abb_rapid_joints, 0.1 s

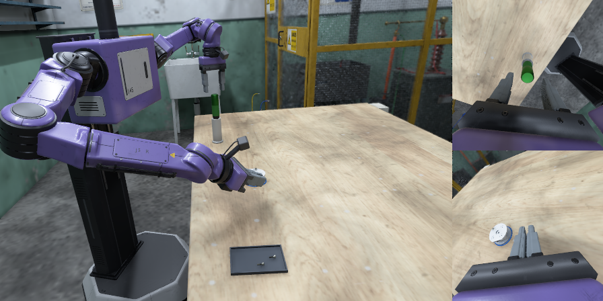R joints 56 71 100 101 121 22 -51, 573 -236 74, 57 65 -50, 66 -73 -20, 6. L joints 136 69 60 139 -36 -105 -135, 334 213 227, 0 0 -100, -80 -60 0, 58. Torso joints 702. Camera 683 -969 469, -24 89 -38, 97 24 -5
T_ROB_R: MoveAbsJ [56.3,71.4,100.1,101.4,120.9,21.7,-51.0], vmax, fine, tool0;
T_ROB_R: g_MoveTo 6.0;
T_ROB_L: MoveAbsJ [136.3,68.6,59.6,139.0,-36.2,-105.3,-134.6], vmax, fine, tool0;
T_ROB_L: g_MoveTo 57.7;
Set_torso [702.5];

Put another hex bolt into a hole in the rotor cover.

T_ROB_R: MoveAbsJ [35.7,60.4,121.2,94.3,141.9,31.3,-95.3], vmax, fine, tool0;
T_ROB_R: g_MoveTo 0.3;
